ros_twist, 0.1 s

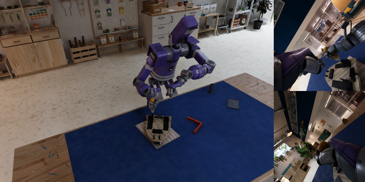R 488 -412 225, 94 33 4, 33 -94 4, 0, tips 36 63 103, 20 36 70, 5 35 69, -9 32 63. L 479 -312 256, 30 -39 -87, 0 91 -41, 0, tips 35 -65 102, 21 -42 64, 5 -40 64, -10 -38 58. Base. Camera 1467 -1018 1104, -77 34 -54, 43 90 -5

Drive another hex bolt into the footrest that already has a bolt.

right_twist: {linear: {x: 0.000, y: 0.000, z: 0.000}, angular: {x: 0.00, y: 0.00, z: 0.00}}
right_gripper: {position: 0.000}
right_thumb: {thumb_x: 0.000, thumb_y: 0.000, thumb_z: 0.000}
right_index: {index_x: 0.000, index_y: 0.000, index_z: 0.000}
right_middle: {middle_x: 0.000, middle_y: 0.000, middle_z: 0.000}
right_ring: {ring_x: 0.000, ring_y: 0.000, ring_z: 0.000}
left_twist: {linear: {x: 0.000, y: 0.000, z: 0.000}, angular: {x: 0.00, y: 0.00, z: 0.00}}
left_gripper: {position: 0.000}
left_thumb: {thumb_x: 0.000, thumb_y: 0.000, thumb_z: 0.000}
left_index: {index_x: 0.000, index_y: 0.000, index_z: 0.000}
left_middle: {middle_x: 0.000, middle_y: 0.000, middle_z: 0.000}
left_ring: {ring_x: 0.000, ring_y: 0.000, ring_z: 0.000}
cmd_vel: {linear: {x: 0.000, y: 0.000}, angular: {z: 0.00}}
